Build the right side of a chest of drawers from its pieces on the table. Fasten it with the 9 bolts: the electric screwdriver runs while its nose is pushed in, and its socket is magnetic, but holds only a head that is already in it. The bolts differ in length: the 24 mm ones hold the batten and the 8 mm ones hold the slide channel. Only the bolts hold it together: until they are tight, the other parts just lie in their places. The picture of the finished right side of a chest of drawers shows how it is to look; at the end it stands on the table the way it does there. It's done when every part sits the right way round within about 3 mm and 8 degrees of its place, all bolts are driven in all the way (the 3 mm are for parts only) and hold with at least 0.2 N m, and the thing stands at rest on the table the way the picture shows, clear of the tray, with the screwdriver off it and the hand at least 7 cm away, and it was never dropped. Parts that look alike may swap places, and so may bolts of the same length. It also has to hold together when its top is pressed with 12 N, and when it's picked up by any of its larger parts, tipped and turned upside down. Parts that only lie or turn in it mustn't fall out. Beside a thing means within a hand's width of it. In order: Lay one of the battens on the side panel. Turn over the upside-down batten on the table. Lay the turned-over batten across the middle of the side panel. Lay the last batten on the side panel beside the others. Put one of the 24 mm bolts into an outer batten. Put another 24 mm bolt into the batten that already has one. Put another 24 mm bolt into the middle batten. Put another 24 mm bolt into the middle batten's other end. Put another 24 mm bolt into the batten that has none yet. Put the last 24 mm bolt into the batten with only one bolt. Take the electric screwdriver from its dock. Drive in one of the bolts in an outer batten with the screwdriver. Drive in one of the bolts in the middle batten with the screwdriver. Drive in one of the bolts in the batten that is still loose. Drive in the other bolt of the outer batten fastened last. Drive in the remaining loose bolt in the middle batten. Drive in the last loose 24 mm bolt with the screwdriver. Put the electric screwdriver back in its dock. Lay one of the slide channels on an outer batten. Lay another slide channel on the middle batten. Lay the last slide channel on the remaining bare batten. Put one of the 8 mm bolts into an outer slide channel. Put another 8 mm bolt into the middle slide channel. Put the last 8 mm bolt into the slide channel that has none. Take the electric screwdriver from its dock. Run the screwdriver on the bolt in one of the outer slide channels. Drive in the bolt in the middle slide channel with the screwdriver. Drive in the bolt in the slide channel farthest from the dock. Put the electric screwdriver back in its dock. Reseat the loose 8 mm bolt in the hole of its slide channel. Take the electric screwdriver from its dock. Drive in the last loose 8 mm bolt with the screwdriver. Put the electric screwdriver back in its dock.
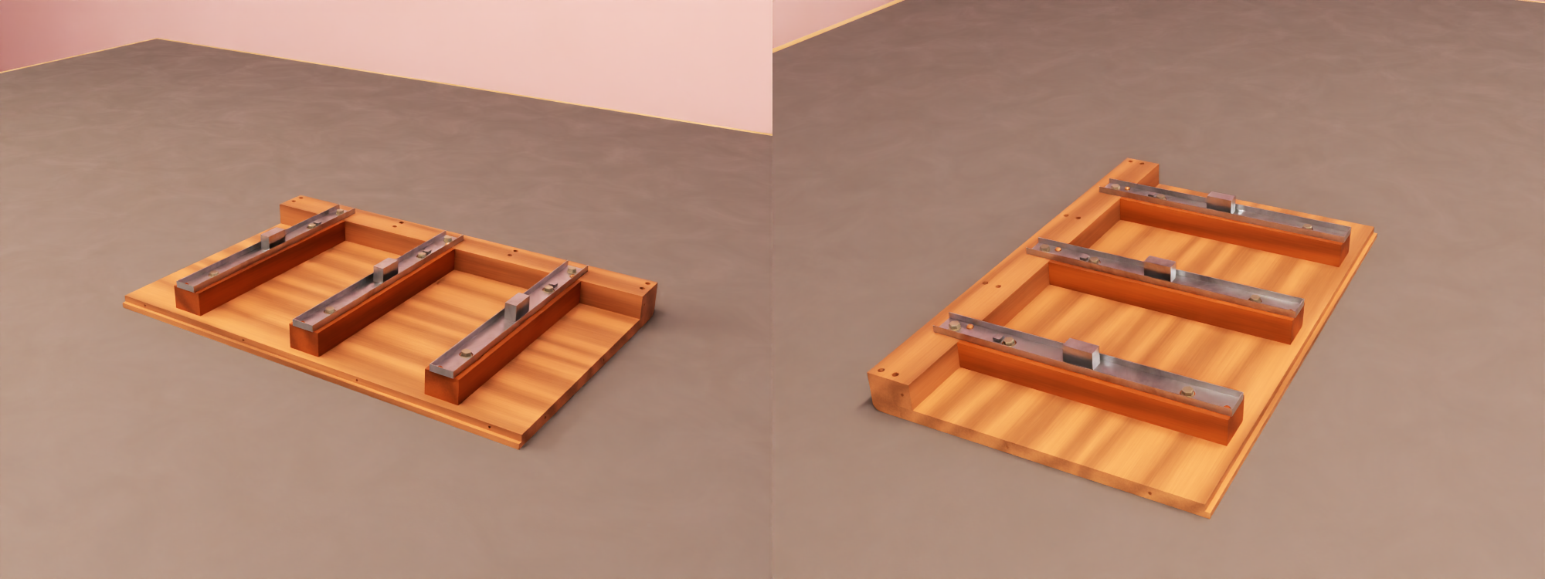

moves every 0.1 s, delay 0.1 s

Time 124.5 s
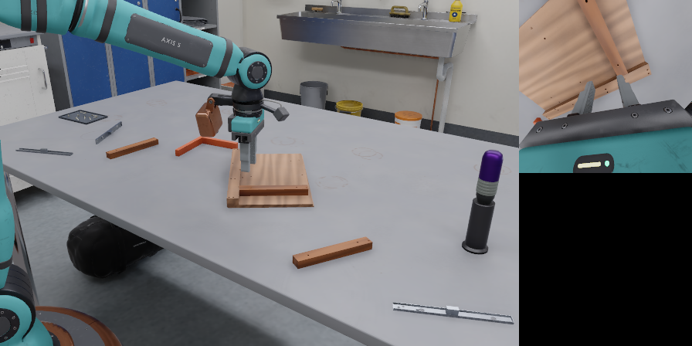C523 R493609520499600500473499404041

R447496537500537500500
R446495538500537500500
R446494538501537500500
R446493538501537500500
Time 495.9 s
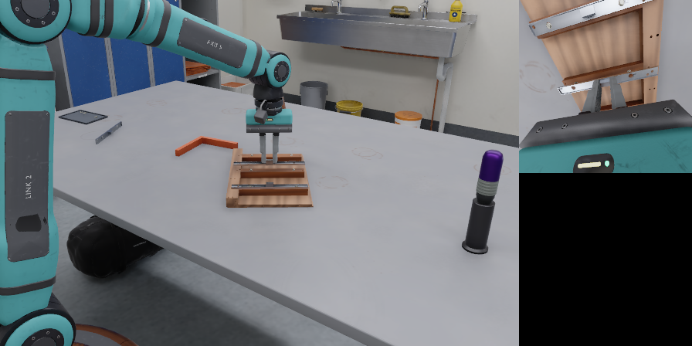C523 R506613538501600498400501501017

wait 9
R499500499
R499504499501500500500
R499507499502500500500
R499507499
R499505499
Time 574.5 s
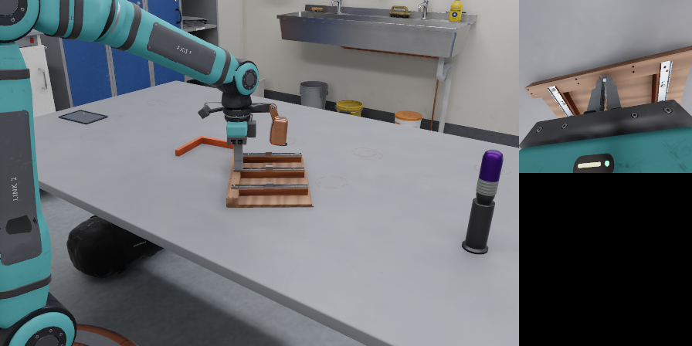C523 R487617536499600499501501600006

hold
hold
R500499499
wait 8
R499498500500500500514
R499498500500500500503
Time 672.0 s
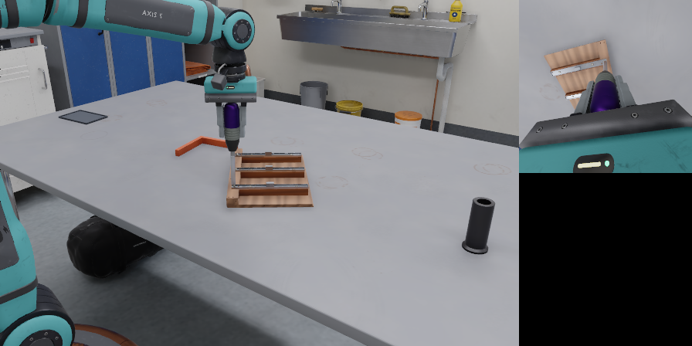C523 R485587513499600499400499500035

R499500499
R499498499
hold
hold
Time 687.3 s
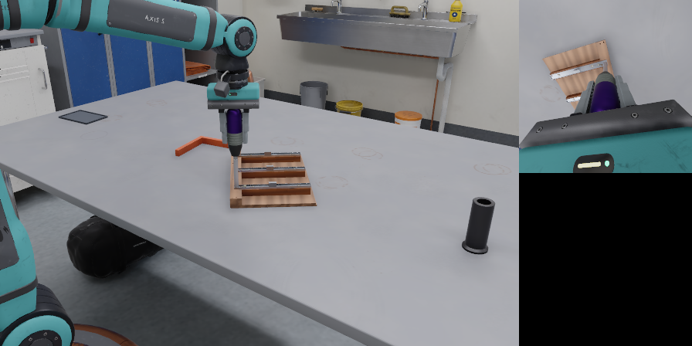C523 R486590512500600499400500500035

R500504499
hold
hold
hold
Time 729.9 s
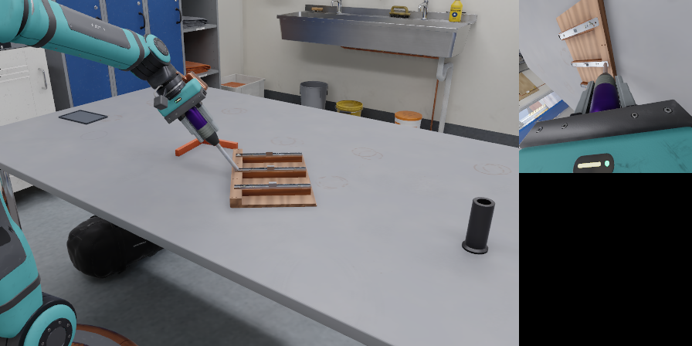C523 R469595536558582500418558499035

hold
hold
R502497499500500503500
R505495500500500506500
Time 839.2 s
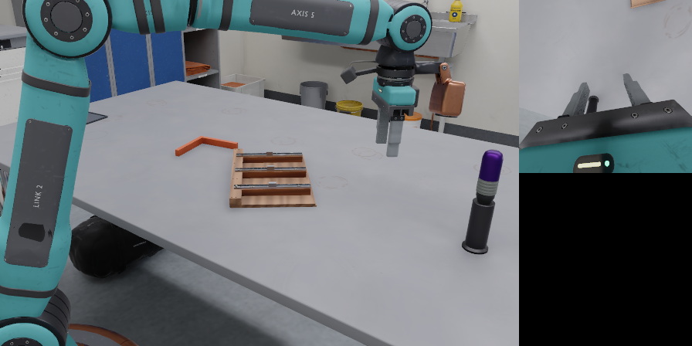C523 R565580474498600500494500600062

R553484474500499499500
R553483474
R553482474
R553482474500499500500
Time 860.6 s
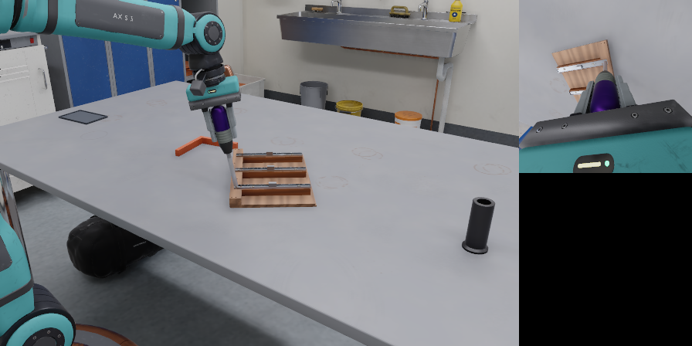C523 R480588512519598500402519498035

R493500499501500494500
hold
hold
hold
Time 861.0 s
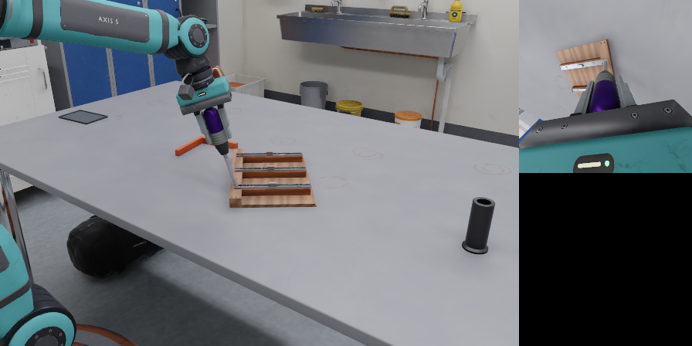C523 R478589512528596501404528498035

hold
hold
hold
hold
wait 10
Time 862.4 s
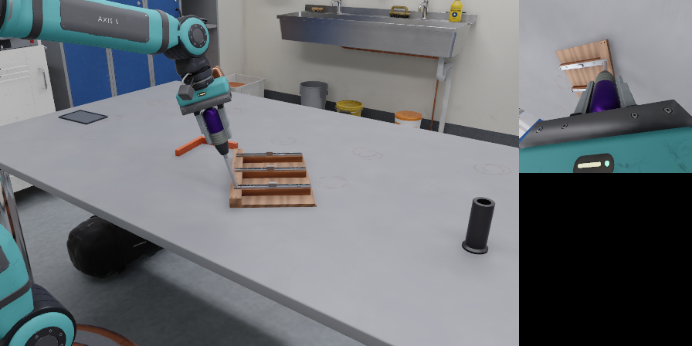C523 R478589512528596501404528498035

hold
hold
hold
hold
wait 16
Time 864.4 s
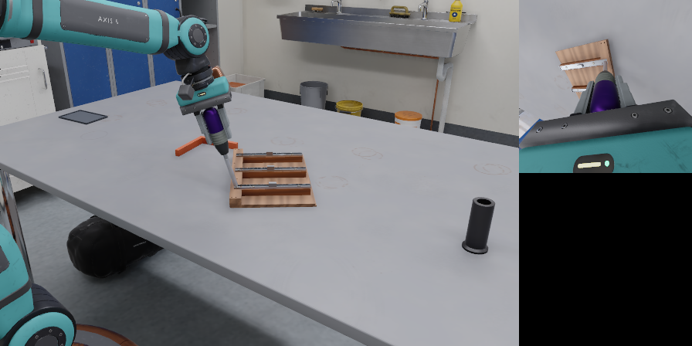C523 R478589512528596501404528498035

hold
hold
hold
hold
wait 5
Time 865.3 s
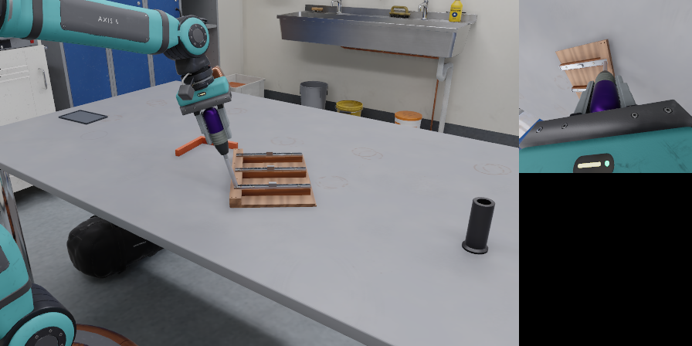C523 R478589512528596501404528498035

R498499500500500499500
R496500499500500496500
R492501499500500493500
R489503498500500489500
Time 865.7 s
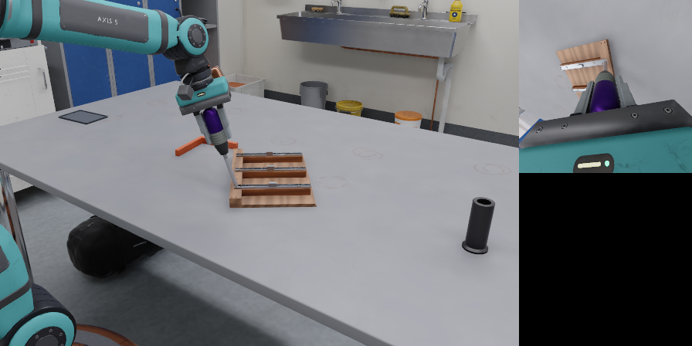C523 R477589513529596500404529498035

R487504498501500487500
R485505499500500485500
R485505499500500486500
R486506499500500487500
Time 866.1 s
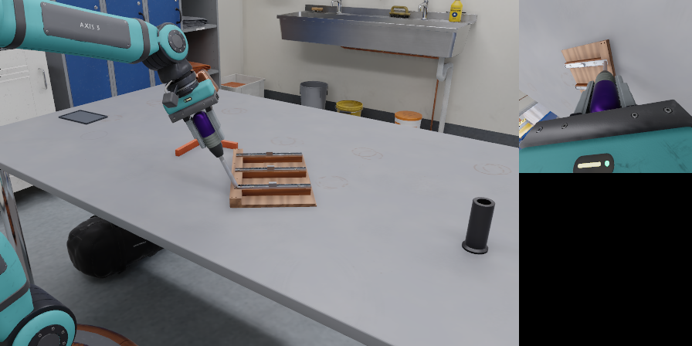C523 R473591512543590500410543499035

R489505499501500489500
R491503499501500492500
R494502499500500495500
hold
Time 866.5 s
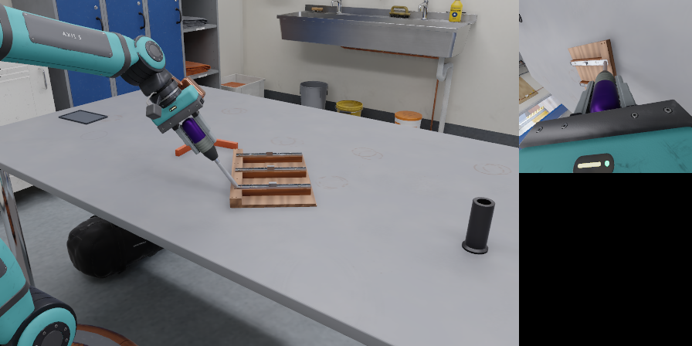C523 R469593512556583501417556499035

R498499499500500500500
hold
hold
hold
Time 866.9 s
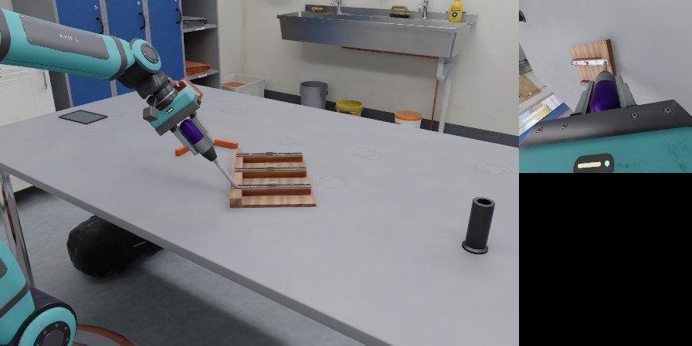C523 R469593512558582501418558499035

hold
hold
hold
hold
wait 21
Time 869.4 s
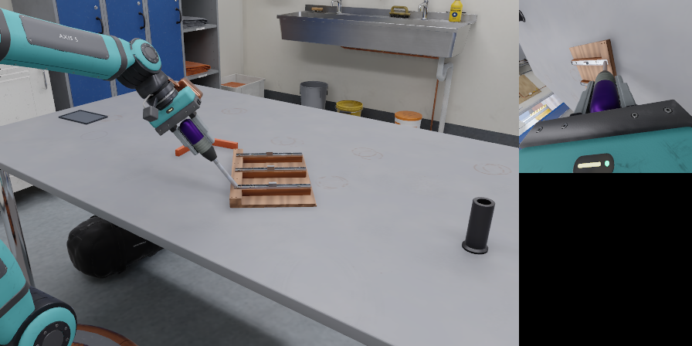C523 R469593512558582501418558499035

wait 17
R500499499
hold
hold
R500499499
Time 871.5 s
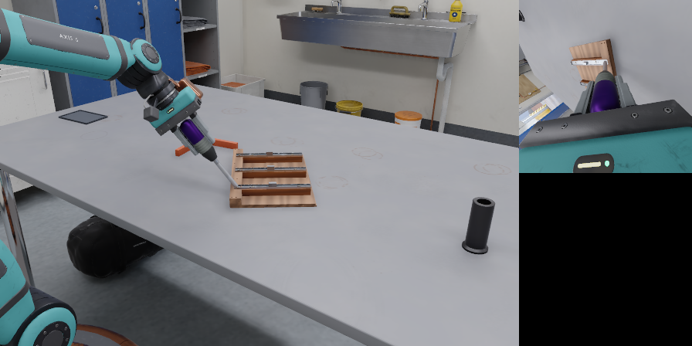C523 R469593512557582501418557499035

hold
R500499499500500501500
R502497500500500504500
R506495500500500507500
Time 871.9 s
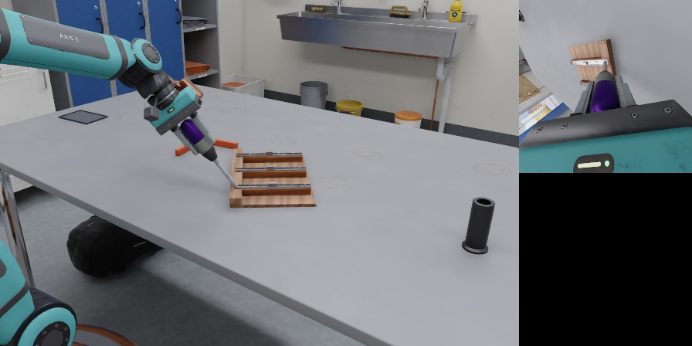C523 R469593512557582501418557499035

R510493500500500512500
R513491500500500515500
R516491500500500517500
R517491501499500518500
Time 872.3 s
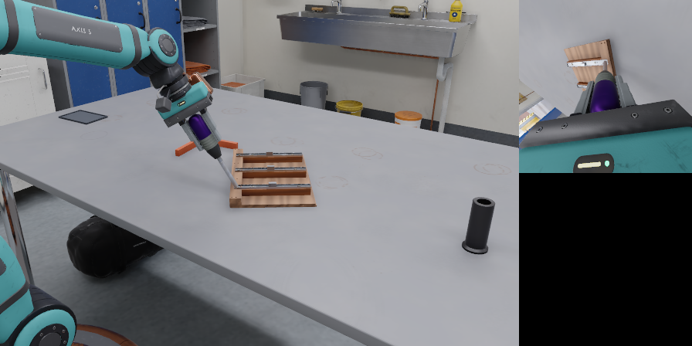C523 R473591512544590501410544499035

R518491501499500519500
R519492501499500519500
R519493501500500518500
R519494501500500517500
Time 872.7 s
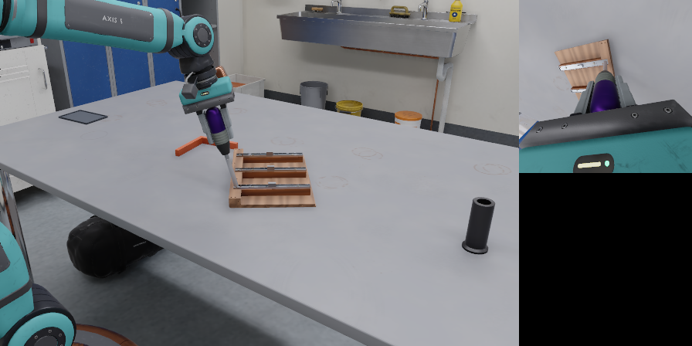C523 R479589512523597500403523498035

R518496500500500516500
R516497500500500514500
R511498499500500510500
R507499499500500506500
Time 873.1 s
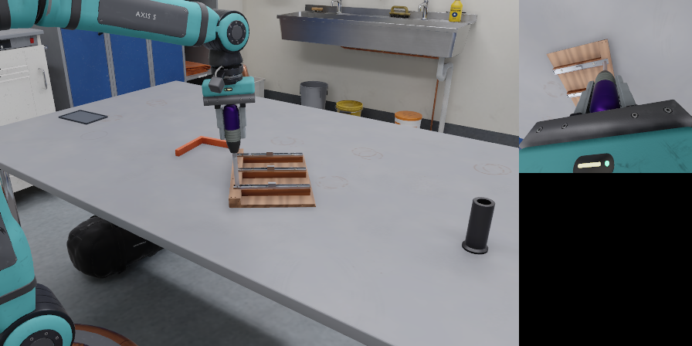C523 R486588513503600500400503498035

R503499499500500503500
hold
hold
hold
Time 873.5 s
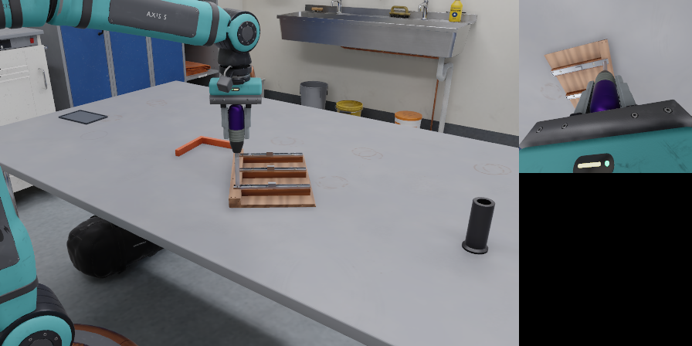C523 R487588513499600500400499498035

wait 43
R499502499
R498503499
R498504500
R499504500
R499504499
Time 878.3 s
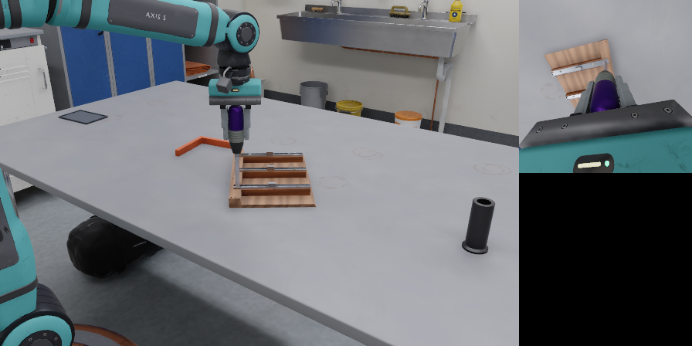C523 R487588513500600500400500498035

R499504499
hold
hold
R500504499
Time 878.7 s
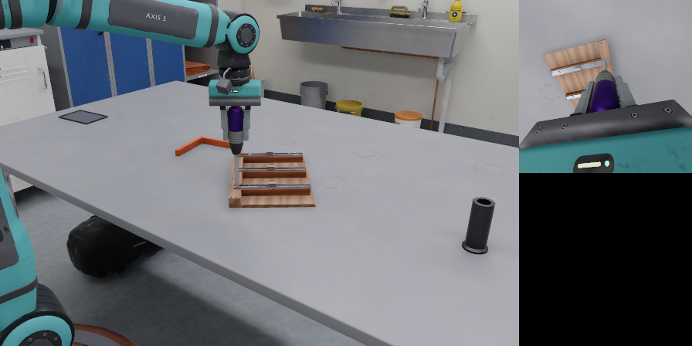C523 R487589513499600501400499498035

hold
hold
R500505500
hold
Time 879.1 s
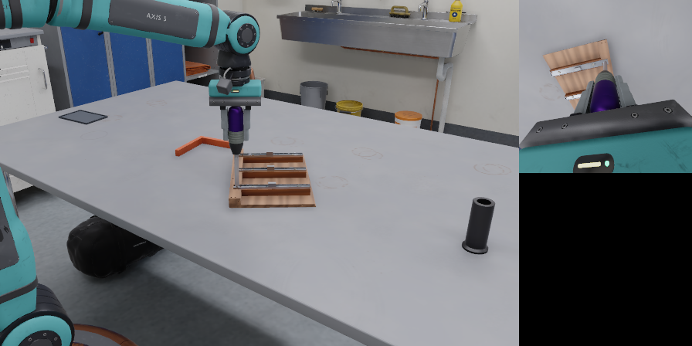C523 R487589513499600501400499498035

hold
R499504499
hold
R499505499
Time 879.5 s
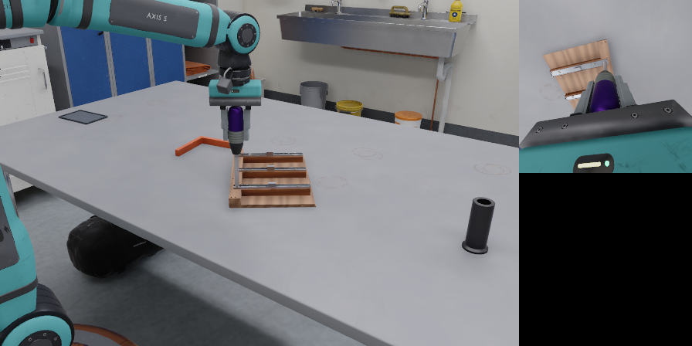C523 R487589513499600500400499498035

hold
hold
R500504499
hold
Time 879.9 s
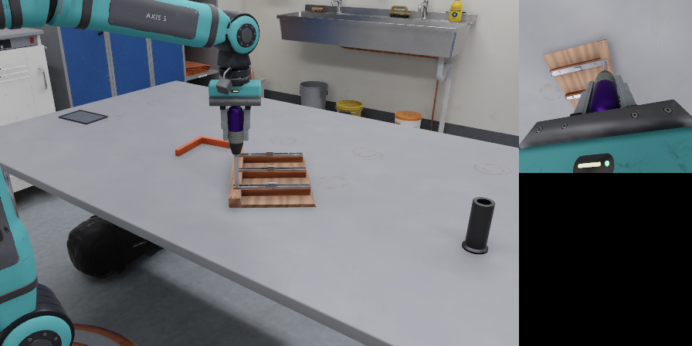C523 R487589513499600500400499498035

hold
hold
hold
R499505500
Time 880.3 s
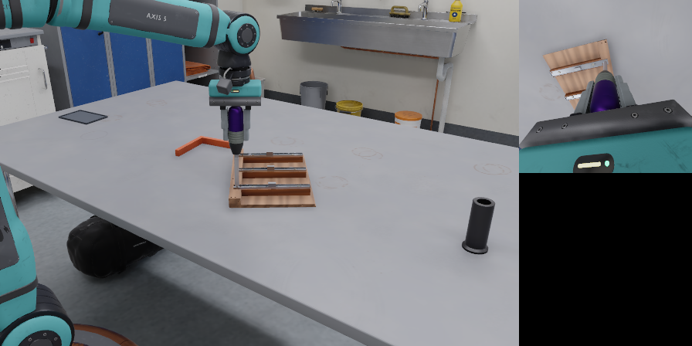C523 R487589513499600501400499498035

hold
hold
R500504499
hold
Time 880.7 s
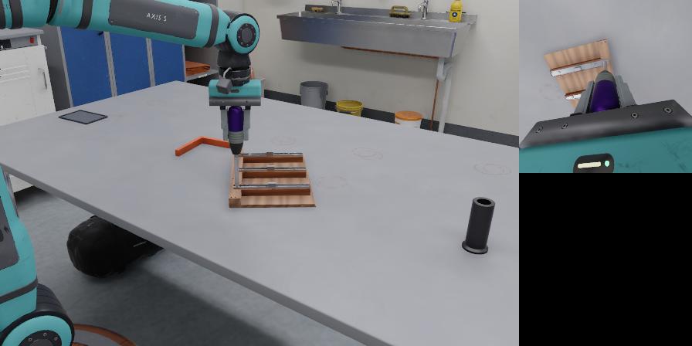C523 R487589513499600500400499498035

R500505499
hold
hold
R500504499
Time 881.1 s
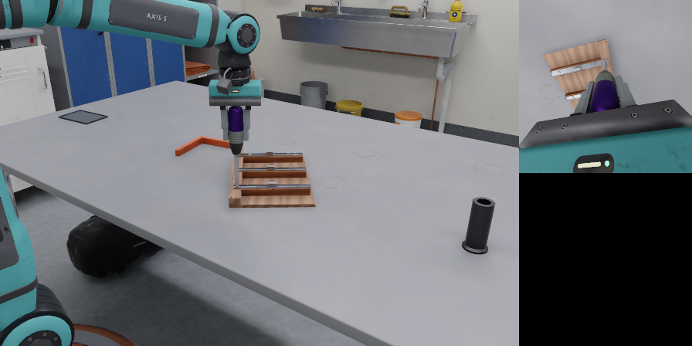C523 R487589513499600501400499498035

hold
hold
hold
hold
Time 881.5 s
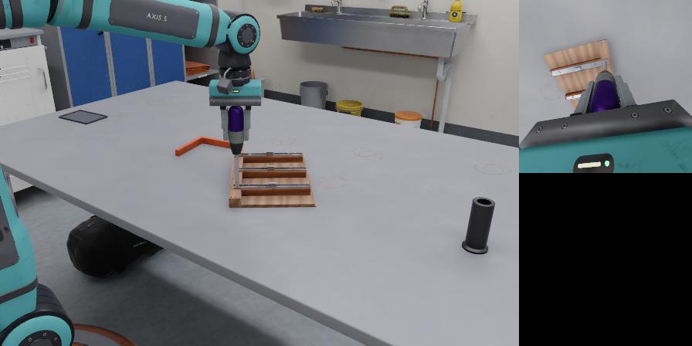C523 R487589513499600500400499498035

hold
hold
hold
hold
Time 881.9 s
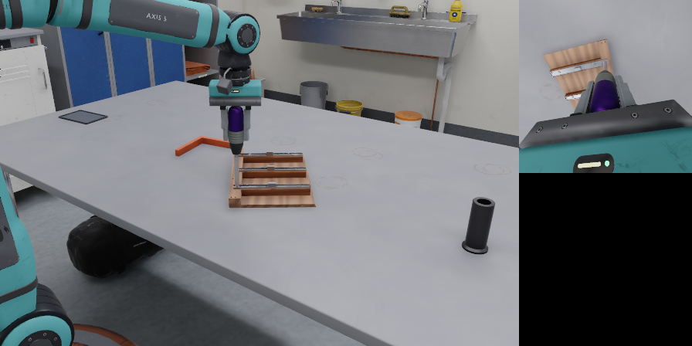C523 R487589513499600501400499498035

hold
hold
hold
hold
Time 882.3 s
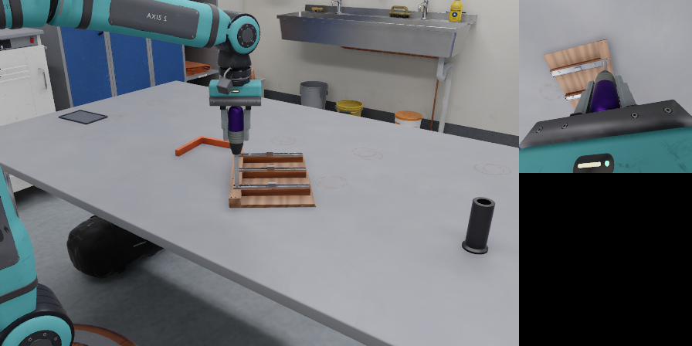C523 R487589513499600501400499498035

hold
hold
R499505500
hold
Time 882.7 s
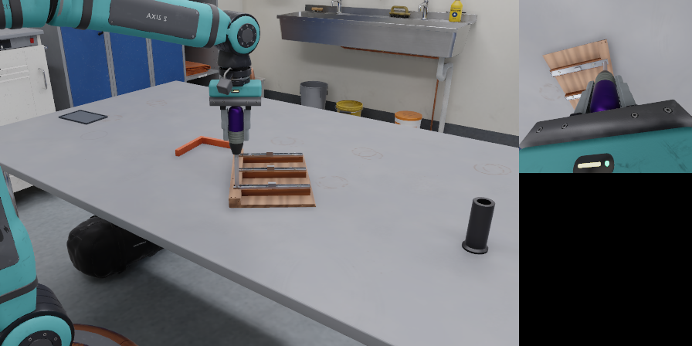C523 R487589513499600501400499498035

hold
hold
R500505499
hold
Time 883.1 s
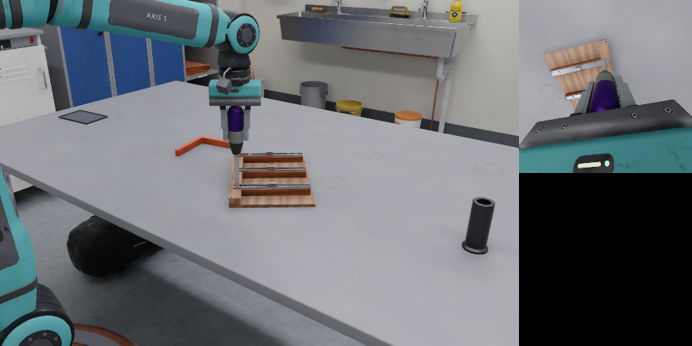C523 R487589513499600500400499498035

hold
hold
hold
hold
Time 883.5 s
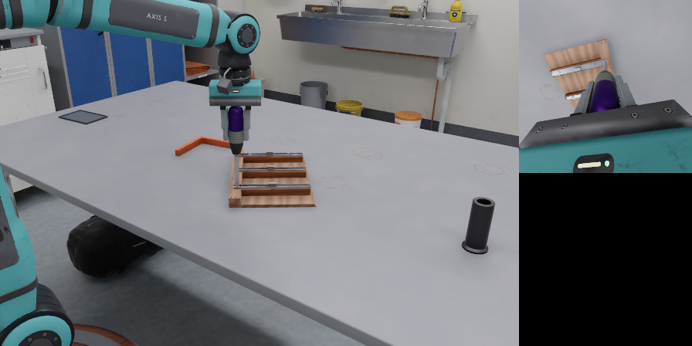C523 R487589513499600500400499498035

hold
hold
hold
hold
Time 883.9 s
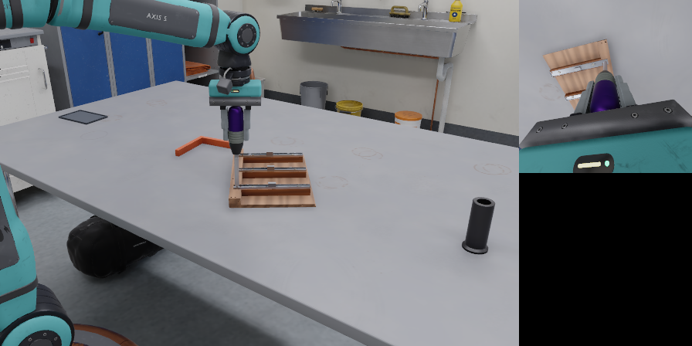C523 R487589513499600500400499498035

hold
hold
hold
hold
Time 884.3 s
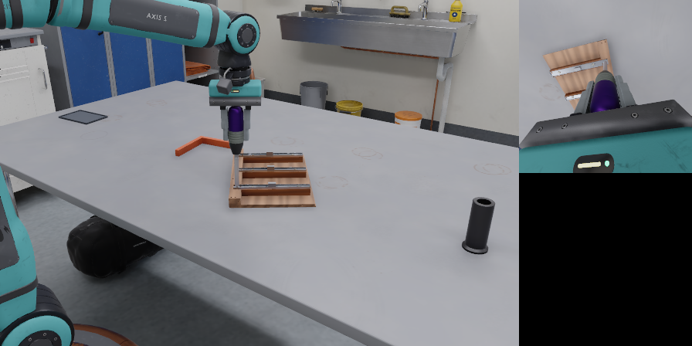C523 R487589513499600500400499498035

hold
hold
hold
hold
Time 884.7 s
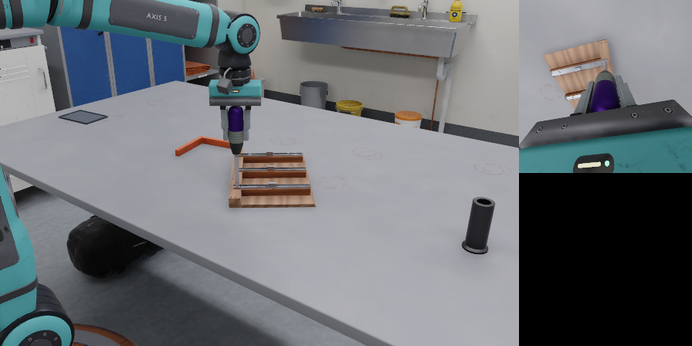C523 R487589513499600500400499498035

hold
hold
hold
hold
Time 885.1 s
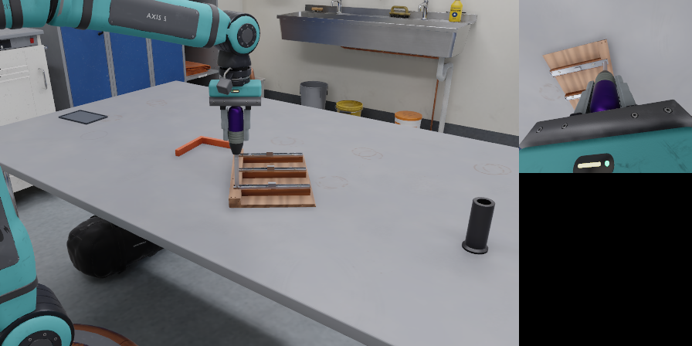C523 R487589513499600500400499498035

hold
hold
hold
hold
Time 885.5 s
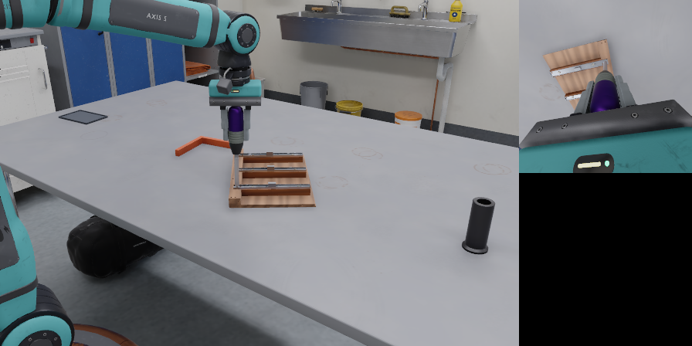C523 R487589513499600500400499498035

hold
hold
hold
hold
